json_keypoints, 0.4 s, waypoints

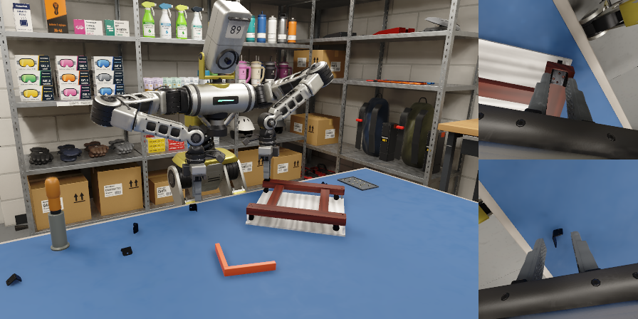R 316 -232 59, 0 0 -100, 97 -26 0, 37. L 298 79 81, 2 2 -100, -69 73 0, 23. Base. Camera 1376 -726 507, -82 51 -26, 53 85 1
{"right": {"points": [315.9, -232.3, 179.3, 288.6, -224.4, 59.2, 343.6, -239.3, 59.3]}, "left": {"points": [295.6, 77.1, 201.3, 283.3, 95.1, 81.3, 312.9, 63.6, 81.3]}, "base": [0.0, 0.0, 0.000]}

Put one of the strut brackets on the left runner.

{"right": {"points": [316.2, -232.2, 179.1, 288.9, -224.4, 59.1, 343.9, -239.3, 59.1]}, "left": {"points": [295.7, 77.8, 195.6, 283.9, 95.0, 75.7, 311.7, 65.5, 75.6]}}
